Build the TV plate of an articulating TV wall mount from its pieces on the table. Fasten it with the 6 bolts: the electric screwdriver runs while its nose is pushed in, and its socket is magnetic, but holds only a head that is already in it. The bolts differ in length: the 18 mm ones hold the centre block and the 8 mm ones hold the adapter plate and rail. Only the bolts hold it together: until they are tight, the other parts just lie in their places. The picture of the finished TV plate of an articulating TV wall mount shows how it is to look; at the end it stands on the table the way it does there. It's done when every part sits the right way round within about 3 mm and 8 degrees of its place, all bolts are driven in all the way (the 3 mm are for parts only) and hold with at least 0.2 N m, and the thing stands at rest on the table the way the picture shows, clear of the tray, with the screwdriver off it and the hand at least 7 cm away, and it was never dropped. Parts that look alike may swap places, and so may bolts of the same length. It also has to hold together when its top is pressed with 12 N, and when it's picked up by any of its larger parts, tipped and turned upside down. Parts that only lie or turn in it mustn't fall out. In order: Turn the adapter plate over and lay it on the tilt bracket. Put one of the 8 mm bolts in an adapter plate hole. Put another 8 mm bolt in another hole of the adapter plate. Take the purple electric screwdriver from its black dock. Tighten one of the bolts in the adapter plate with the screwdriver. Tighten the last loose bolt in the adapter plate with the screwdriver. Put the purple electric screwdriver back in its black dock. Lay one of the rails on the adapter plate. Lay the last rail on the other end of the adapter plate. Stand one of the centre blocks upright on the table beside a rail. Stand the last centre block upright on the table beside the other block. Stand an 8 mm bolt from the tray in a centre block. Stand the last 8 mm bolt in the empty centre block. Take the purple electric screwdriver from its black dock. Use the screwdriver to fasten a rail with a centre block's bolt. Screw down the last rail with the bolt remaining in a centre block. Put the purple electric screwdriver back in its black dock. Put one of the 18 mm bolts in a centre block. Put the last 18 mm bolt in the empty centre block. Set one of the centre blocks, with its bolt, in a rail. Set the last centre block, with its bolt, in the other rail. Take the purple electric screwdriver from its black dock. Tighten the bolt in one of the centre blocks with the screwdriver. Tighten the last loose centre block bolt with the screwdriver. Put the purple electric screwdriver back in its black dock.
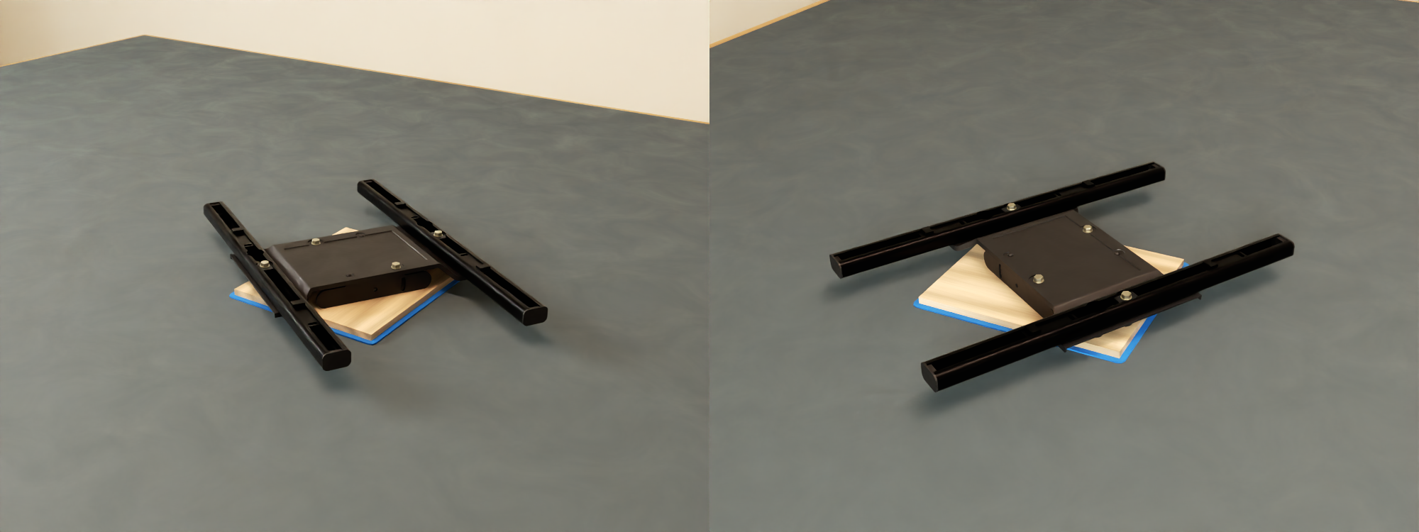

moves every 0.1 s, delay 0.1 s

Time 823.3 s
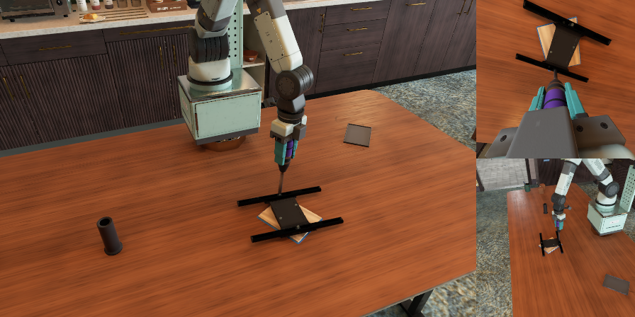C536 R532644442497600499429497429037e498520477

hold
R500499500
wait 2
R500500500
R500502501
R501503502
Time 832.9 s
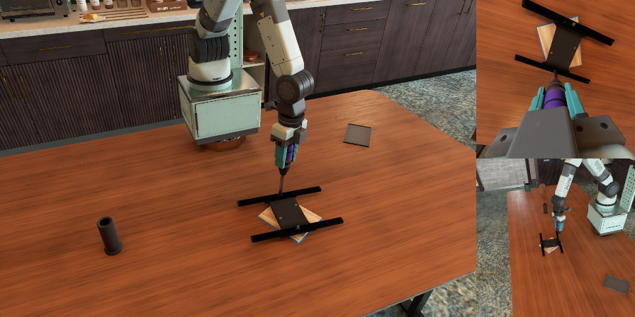C536 R532647442497600499429497429037e502522477

hold
hold
hold
Re507501502
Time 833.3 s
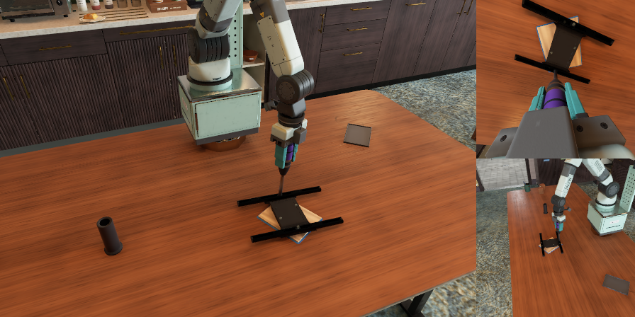C536 R532647442497600499429497429037e502522477

hold
hold
hold
hold
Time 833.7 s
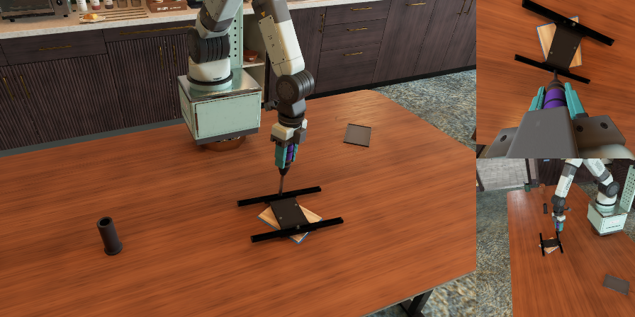C536 R532647442497600499429497429037e503522478

hold
hold
hold
hold
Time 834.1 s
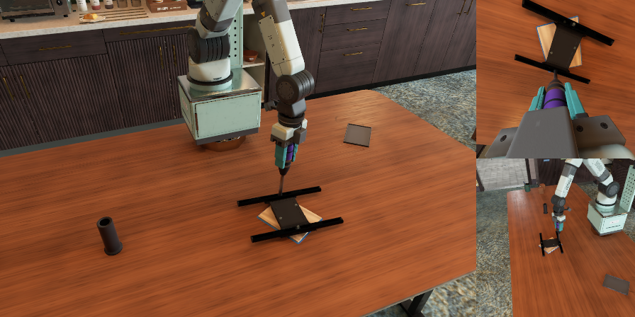C536 R532647442497600499429497429037e503522478

hold
hold
hold
hold
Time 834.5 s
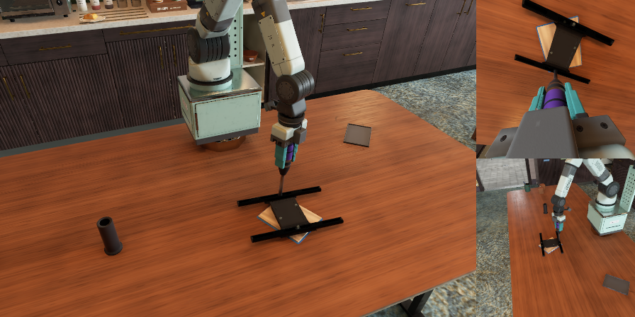C536 R532647442497600499429497429037e503522478

hold
hold
hold
hold
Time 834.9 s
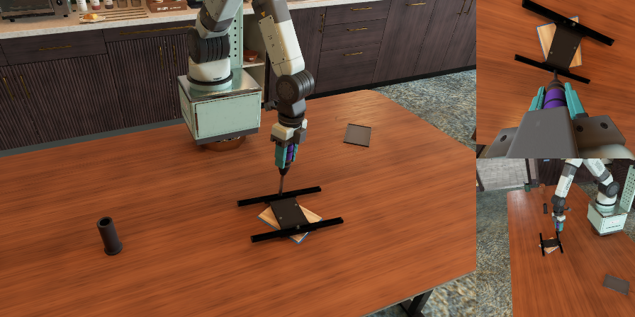C536 R532647442497600499429497429037e503522478

hold
hold
hold
hold
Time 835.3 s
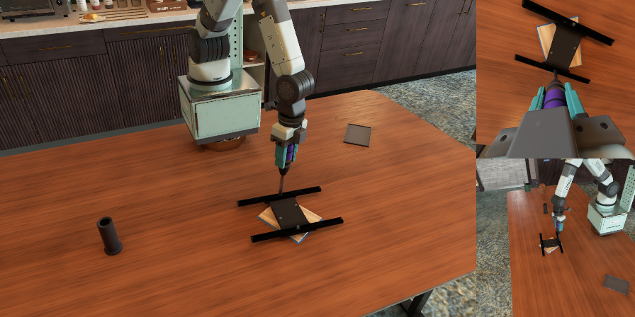C536 R532647442497600499429497429037e503522478

hold
hold
hold
hold
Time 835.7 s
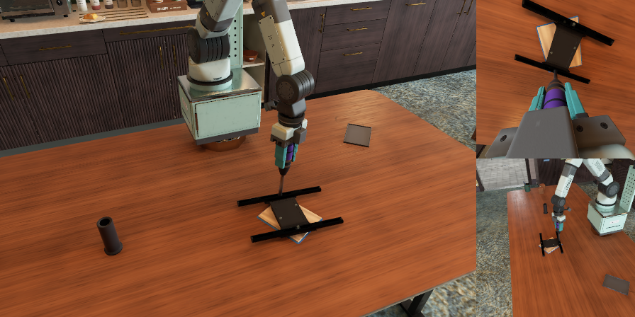C536 R532647442497600499429497429037e503522478

hold
hold
hold
hold
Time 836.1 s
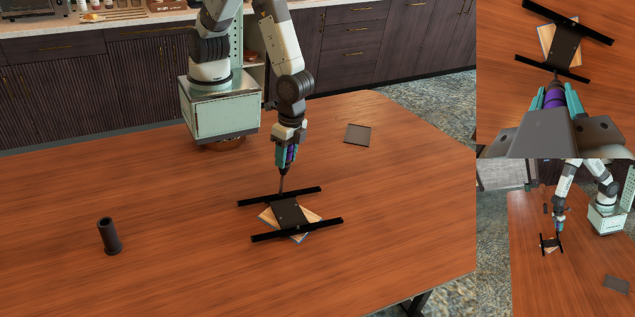C536 R532647442497600499429497429037e503522478

hold
hold
hold
hold
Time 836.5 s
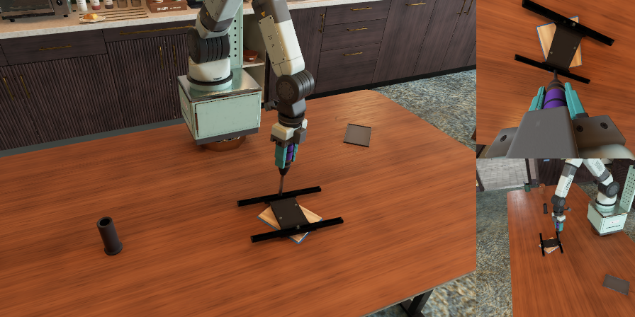C536 R532647442497600499429497429037e503522478

hold
hold
hold
hold
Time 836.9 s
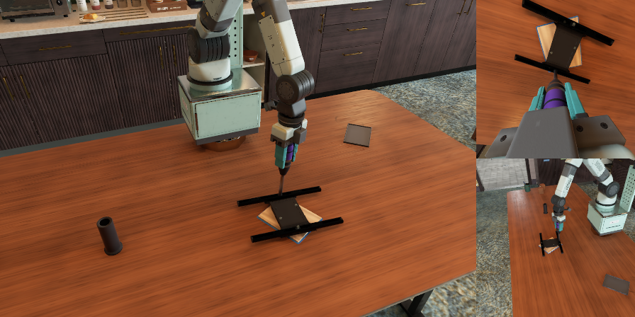C536 R532647442497600499429497429037e503522478

hold
hold
hold
hold
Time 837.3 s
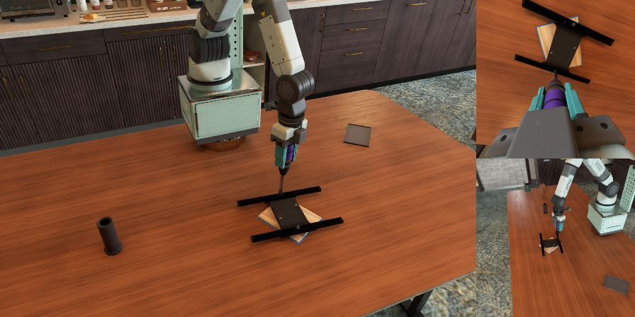C536 R532647442497600499429497429037e503522478

hold
hold
hold
hold
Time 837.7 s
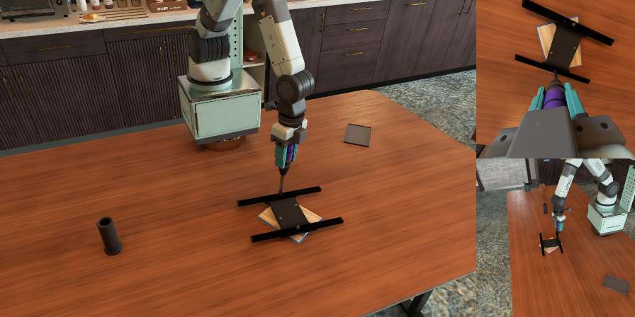C536 R532647442497600499429497429037e503522478

hold
hold
hold
hold
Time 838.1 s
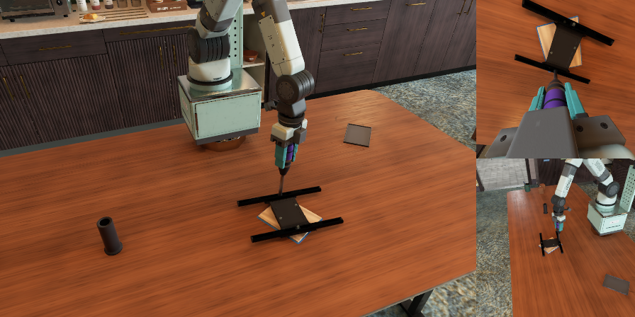C536 R532647442497600499429497429037e503522478

hold
hold
hold
R500497500
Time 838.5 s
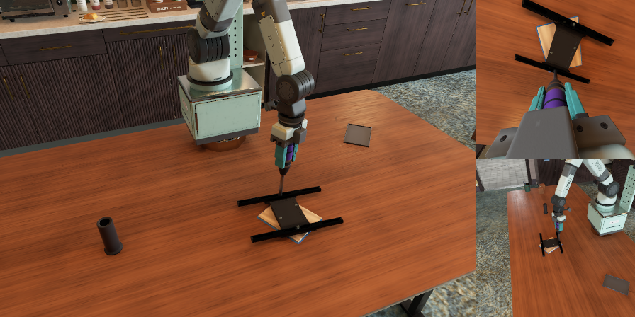C536 R532647442497600499429497429037e503522478

R501490499
R503484491500503499500
R505480480500506499500
R507480466500508499500
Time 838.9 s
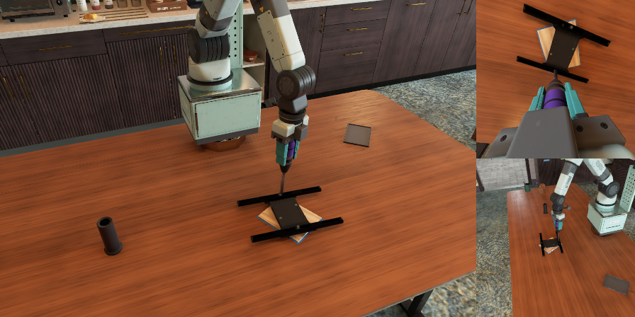C536 R533643440498600499427498431037e502520479

R509482456500511499500
R510484452500512499500
R511484451500512499500
R510487457500510499500
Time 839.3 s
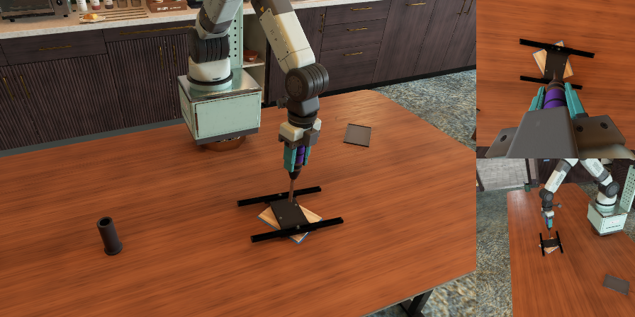C536 R537636422499600500418499443037e501524474

R508491462499509499500
R505499474499507499500
R502506487
R501507495
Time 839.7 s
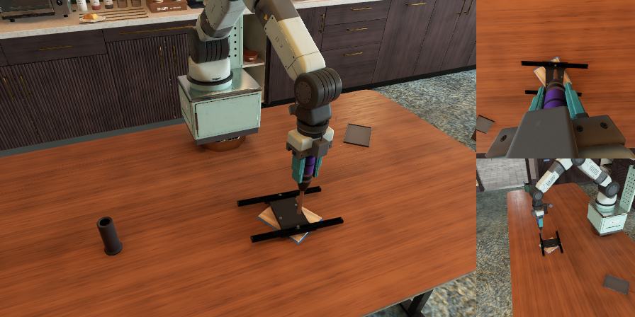C536 R540634409500600500412500453037e503531468

hold
hold
hold
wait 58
R500502500
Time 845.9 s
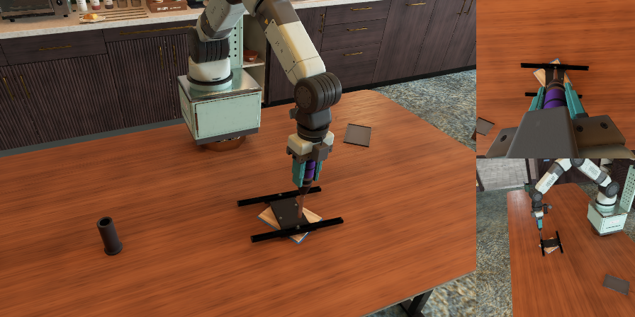C536 R540635408500600499412500453037e504532466

R500507500
R500511501
R500513501
R500513501
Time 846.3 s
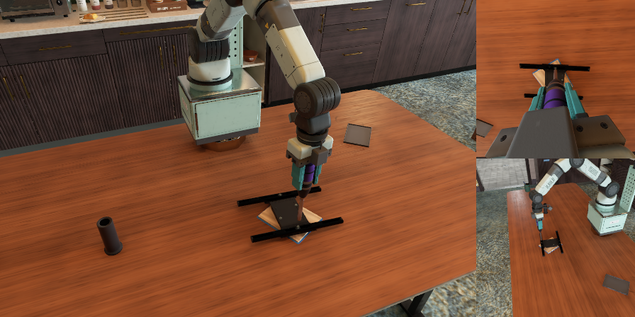C536 R540639408500600500412500453037e504533466

R500512500
R500507500
R500503500
hold
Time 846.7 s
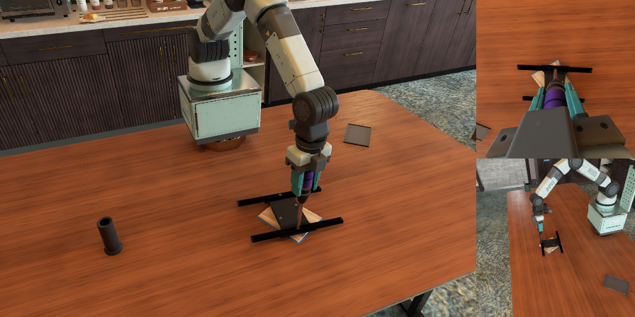C536 R540643408500600499412500453037e505536464

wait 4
R500500500
R500501500
R500503500
R500503500
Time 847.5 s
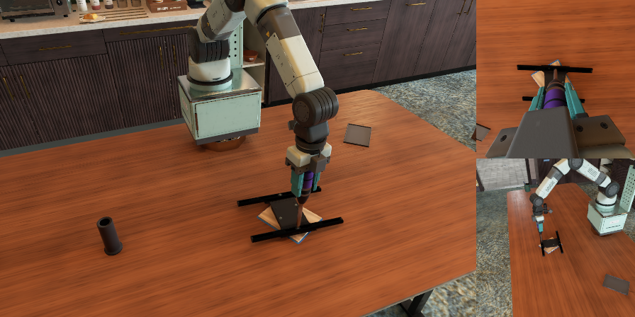C536 R540644408500600499412500453037e505536464

R500503500
R500504500
R500506500
R499506500
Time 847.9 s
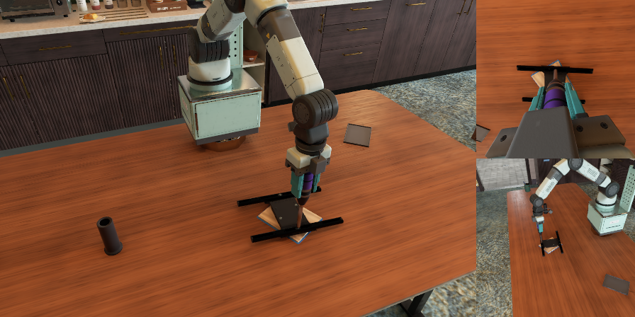C536 R540645408500600499412500453037e505537463

R500499500
hold
hold
hold
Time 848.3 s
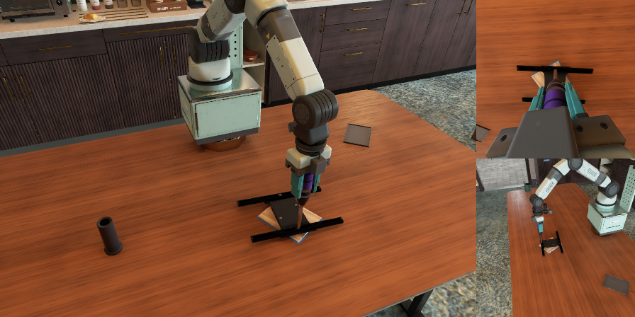C536 R540645408500600500412500453037e505537463

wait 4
R499501501
R499503502
R499504502
hold
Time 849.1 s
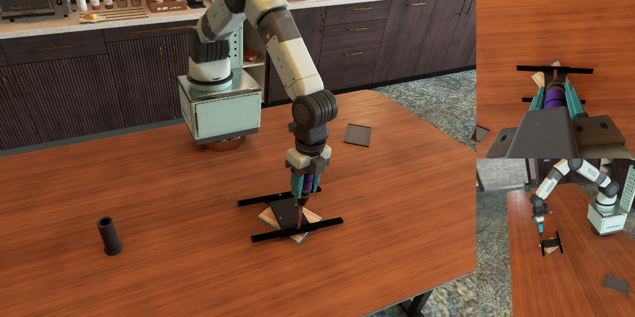C536 R540645408501600499412500453037e505537463

R499504501
hold
hold
R499504501
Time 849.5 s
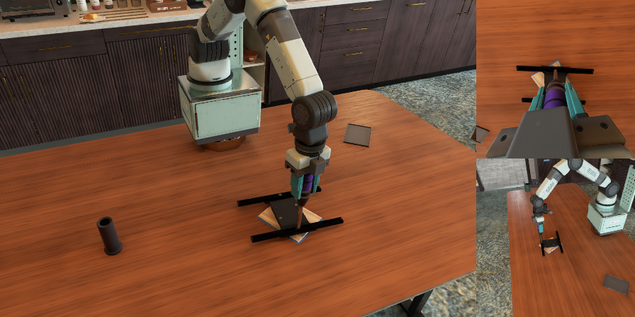C536 R540645408501600499412500453037e505537463

hold
hold
hold
hold
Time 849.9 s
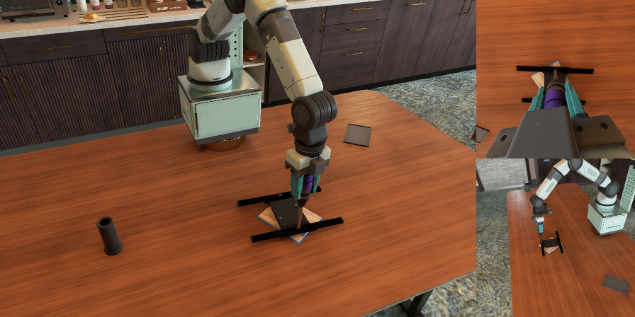C536 R540646408501600499412500453037e505537463

hold
hold
hold
hold
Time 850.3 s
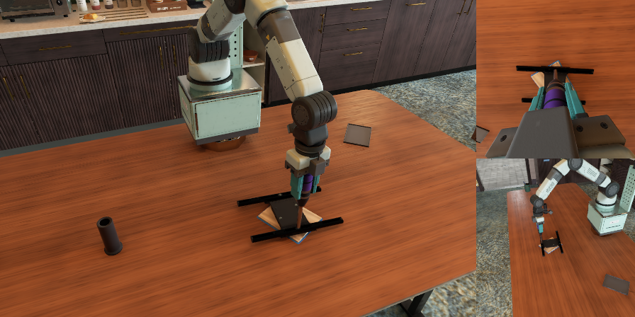C536 R540646408501600499412500453037e505537463

hold
hold
hold
R499504502
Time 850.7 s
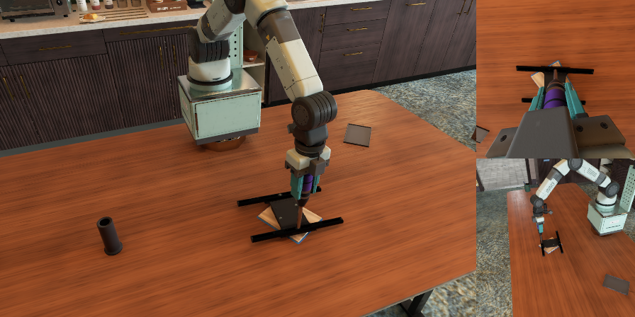C536 R540646408501600499412500453037e505537463

hold
hold
hold
R500504501
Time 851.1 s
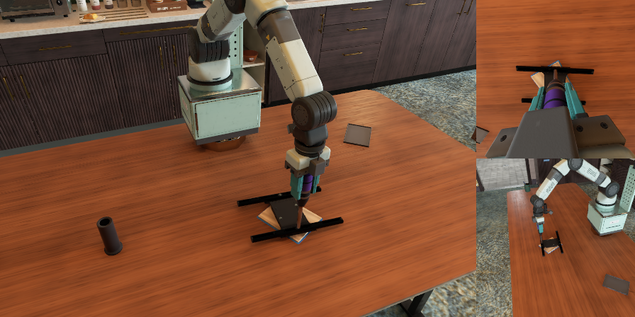C536 R540646408501600499412500453037e505537463

hold
hold
hold
hold
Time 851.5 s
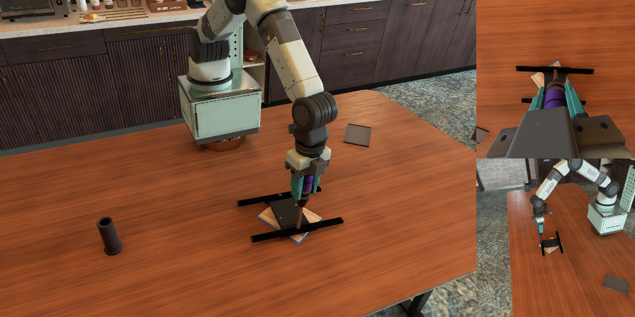C536 R540646408500600499412500453037e505537463

hold
hold
R499504501
hold
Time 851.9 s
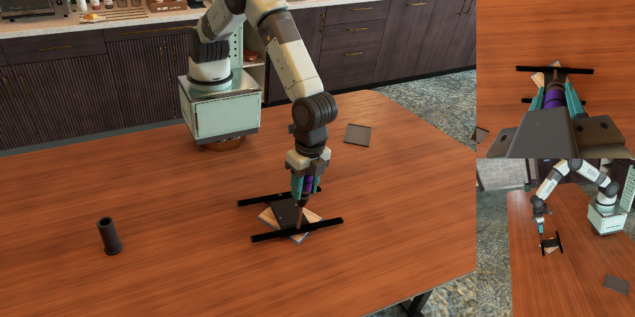C536 R540646408500600499412500453037e505537463

hold
hold
hold
hold
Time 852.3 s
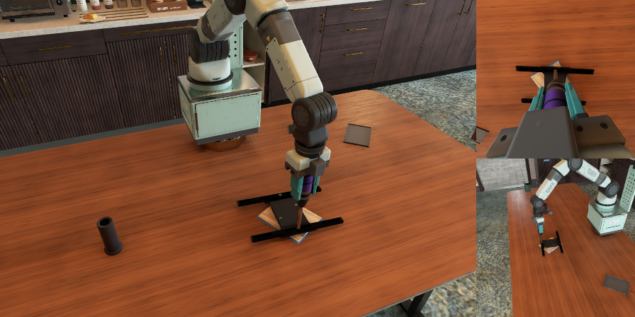C536 R540646408501600499412500453037e505537463

hold
hold
hold
hold
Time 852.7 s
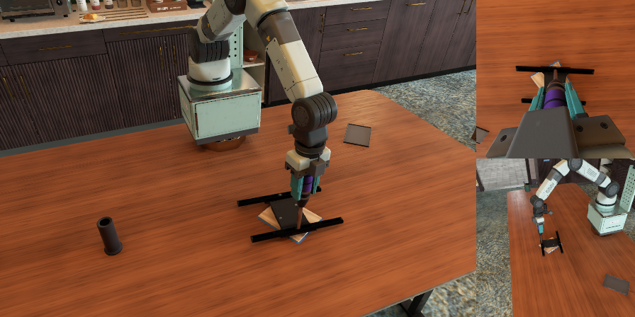C536 R540647408501600499412500453037e505537463

hold
hold
hold
hold
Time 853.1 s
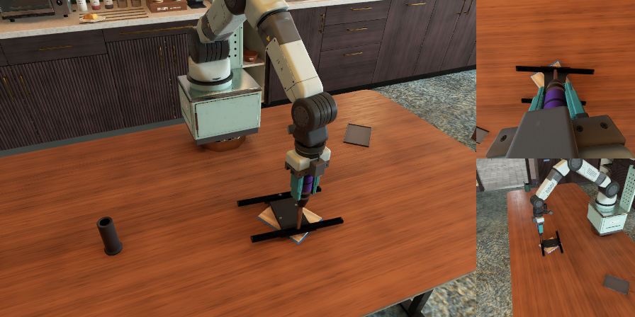C536 R540647408501600499412500453037e505537463

hold
hold
hold
hold
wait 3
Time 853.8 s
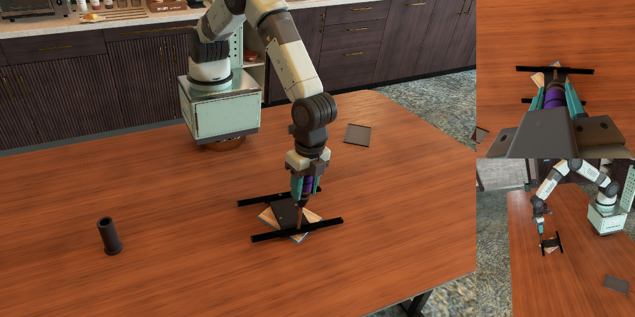C536 R540647408501600499412500453037e505537463

hold
hold
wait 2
R499504501
R499504502
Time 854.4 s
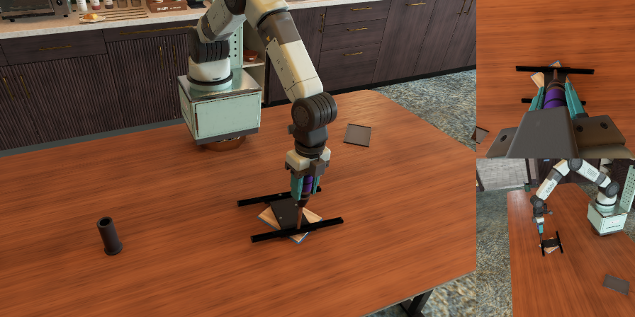C536 R540647408501600499412500453037e505537463

hold
R499504502
hold
hold
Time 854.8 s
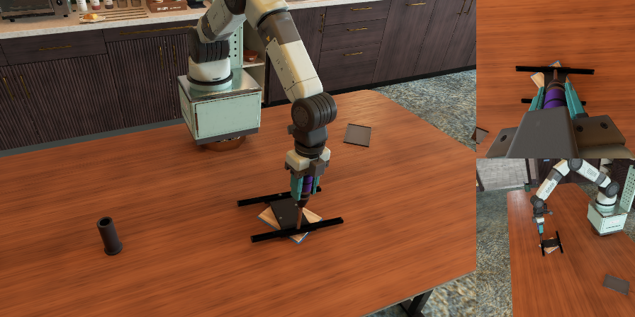C536 R540647408501600499412500453037e505537463

hold
R499505501
hold
hold
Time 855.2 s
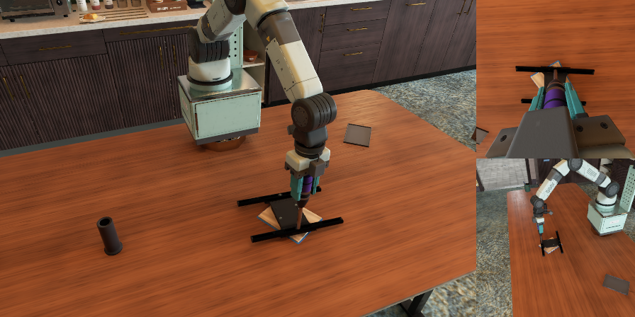C536 R540647408501600499412500453037e505537463

hold
hold
hold
R499504502
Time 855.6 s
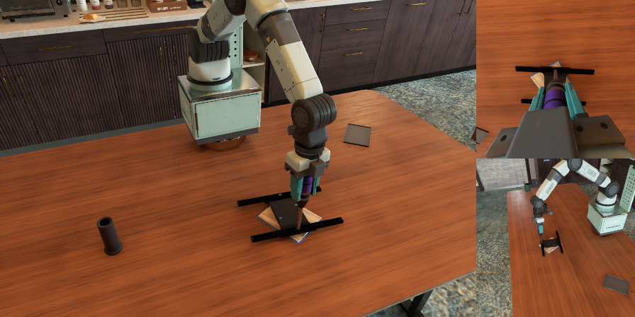C536 R540647408501600499412500453037e505538463

hold
R499505502
hold
hold
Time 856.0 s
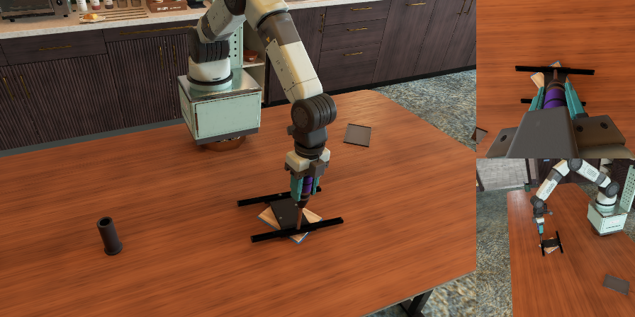C536 R540647408501600499412500453037e505538463

hold
hold
hold
hold
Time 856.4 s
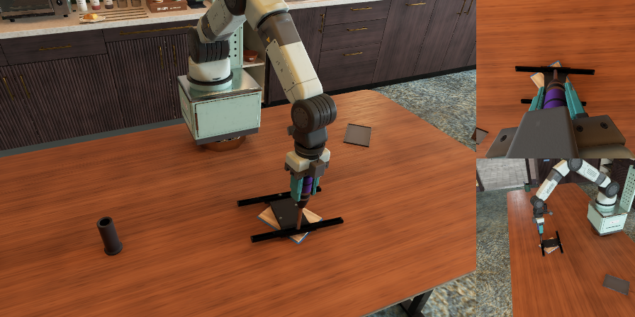C536 R540647408501600499412500453037e506538463

hold
hold
hold
Re507502502
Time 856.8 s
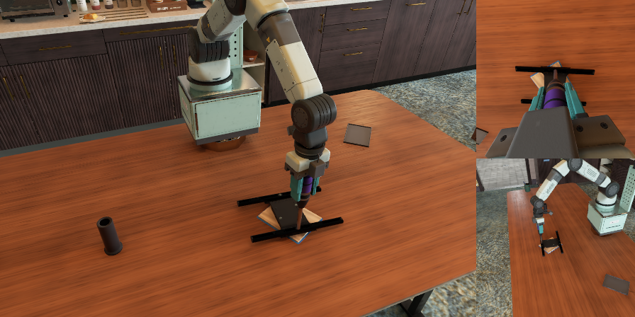C536 R540647408501600499412500453037e506538463

hold
hold
hold
hold
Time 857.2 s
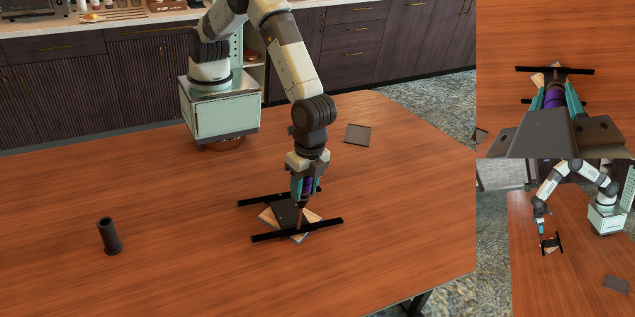C536 R540647408501600499412500453037e507538464

hold
hold
hold
hold
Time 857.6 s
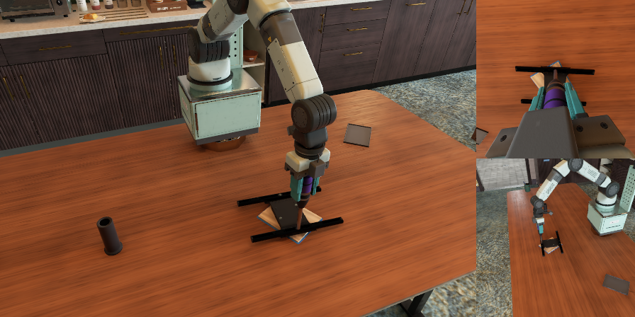C536 R540647408501600499412500453037e507538464

hold
hold
hold
hold
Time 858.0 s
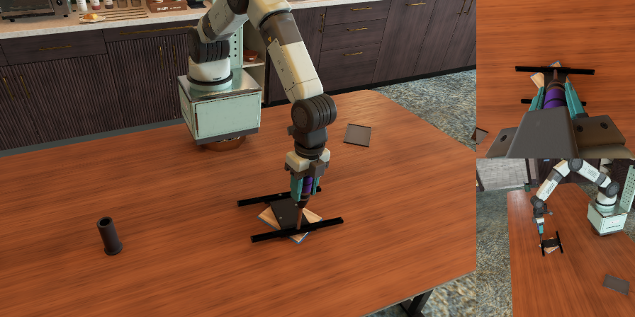C536 R540647408501600499412500453037e507538464

hold
hold
hold
hold
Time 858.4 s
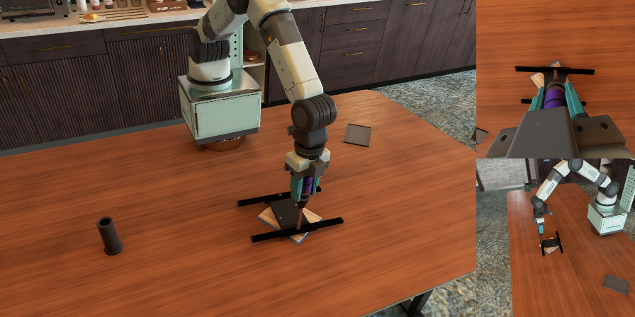C536 R540647408501600499412500453037e507538464

hold
hold
hold
hold
